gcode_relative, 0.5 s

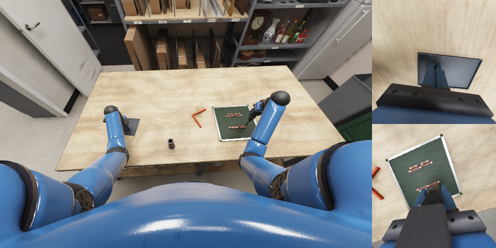R 537 -463 195, 33 -6 -94, -17 -99 0, 37. L 564 410 15, 0 -1 -100, 98 -21 0, 6. Base. Camera 98 -4 829, 52 -3 -86, -6 -100 0

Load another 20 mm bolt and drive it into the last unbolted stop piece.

T1 G91 G1 X3.1 Y-1.8 Z0.4 A0.0 B0.0 C0.0 S27.2
T2 G91 G1 X0.0 Y0.0 Z0.0 A0.0 B0.0 C0.0 S0.0
